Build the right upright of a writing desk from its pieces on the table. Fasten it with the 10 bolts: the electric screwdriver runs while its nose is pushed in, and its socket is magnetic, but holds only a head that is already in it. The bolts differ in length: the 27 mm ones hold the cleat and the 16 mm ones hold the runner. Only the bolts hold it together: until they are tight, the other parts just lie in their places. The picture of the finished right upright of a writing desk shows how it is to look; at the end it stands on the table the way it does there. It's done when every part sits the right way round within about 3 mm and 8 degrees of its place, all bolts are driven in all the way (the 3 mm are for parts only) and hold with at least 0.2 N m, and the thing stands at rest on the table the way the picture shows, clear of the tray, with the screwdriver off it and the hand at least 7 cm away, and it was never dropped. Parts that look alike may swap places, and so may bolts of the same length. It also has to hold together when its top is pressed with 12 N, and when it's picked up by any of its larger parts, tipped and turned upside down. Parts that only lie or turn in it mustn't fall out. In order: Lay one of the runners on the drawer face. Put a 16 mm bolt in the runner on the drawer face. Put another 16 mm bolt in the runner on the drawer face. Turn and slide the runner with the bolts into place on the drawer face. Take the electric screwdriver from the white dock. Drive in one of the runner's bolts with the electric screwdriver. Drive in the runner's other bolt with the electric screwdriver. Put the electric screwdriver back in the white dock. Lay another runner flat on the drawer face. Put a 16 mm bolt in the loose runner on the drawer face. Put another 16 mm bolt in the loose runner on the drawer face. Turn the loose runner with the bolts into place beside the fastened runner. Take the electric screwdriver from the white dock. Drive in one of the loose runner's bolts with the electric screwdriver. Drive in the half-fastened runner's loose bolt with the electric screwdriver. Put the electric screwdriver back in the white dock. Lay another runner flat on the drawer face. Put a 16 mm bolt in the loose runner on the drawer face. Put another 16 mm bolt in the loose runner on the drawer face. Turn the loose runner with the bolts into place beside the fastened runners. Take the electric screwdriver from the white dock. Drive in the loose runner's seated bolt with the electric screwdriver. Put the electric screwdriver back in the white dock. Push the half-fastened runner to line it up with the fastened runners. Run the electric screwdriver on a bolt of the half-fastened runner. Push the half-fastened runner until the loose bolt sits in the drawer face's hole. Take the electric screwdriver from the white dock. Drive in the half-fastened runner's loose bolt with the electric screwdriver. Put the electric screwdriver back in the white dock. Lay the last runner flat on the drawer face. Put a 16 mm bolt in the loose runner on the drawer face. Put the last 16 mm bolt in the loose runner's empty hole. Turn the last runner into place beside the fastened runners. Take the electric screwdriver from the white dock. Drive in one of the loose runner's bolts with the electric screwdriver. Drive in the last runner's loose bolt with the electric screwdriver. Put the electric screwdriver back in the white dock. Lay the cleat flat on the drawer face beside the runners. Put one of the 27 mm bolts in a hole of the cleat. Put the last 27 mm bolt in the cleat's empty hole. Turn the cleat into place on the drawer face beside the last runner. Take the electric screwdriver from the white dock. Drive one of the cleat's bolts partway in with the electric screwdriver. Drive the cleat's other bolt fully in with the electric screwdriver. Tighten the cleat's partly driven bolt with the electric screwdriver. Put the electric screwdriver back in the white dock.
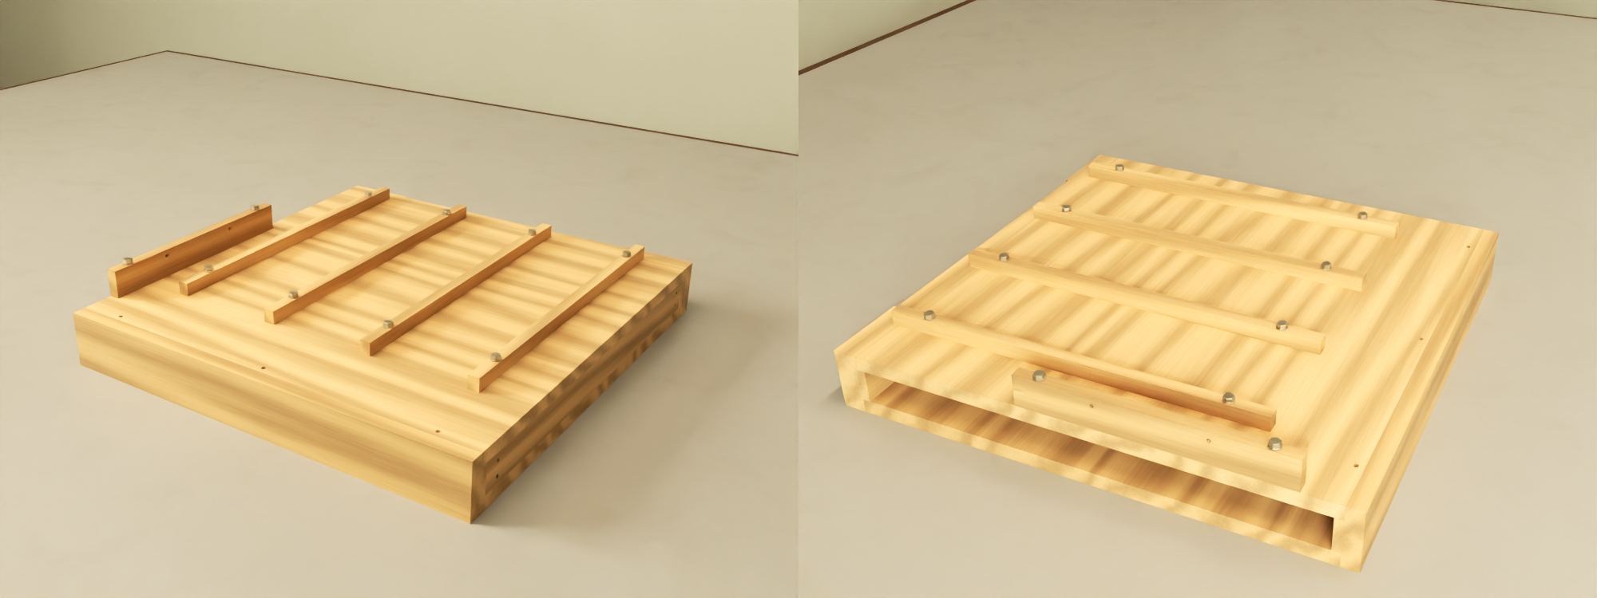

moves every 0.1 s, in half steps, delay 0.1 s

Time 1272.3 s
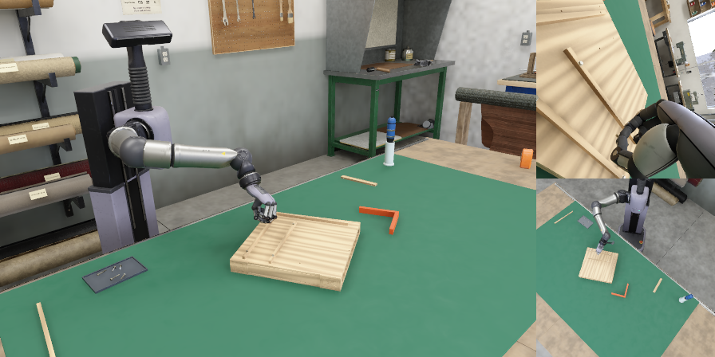C522 R494643524484595474586501449000t515534590i516544591m506537558r491534552e405586531

B485510558
B486508551
B490506537
B495503519
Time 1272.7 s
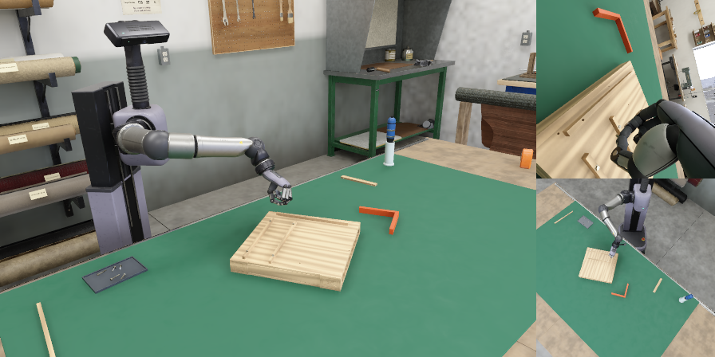C522 R505642552488595472593501463000t515534590i516544591m506537558r491534552e418586544

hold
hold
hold
hold
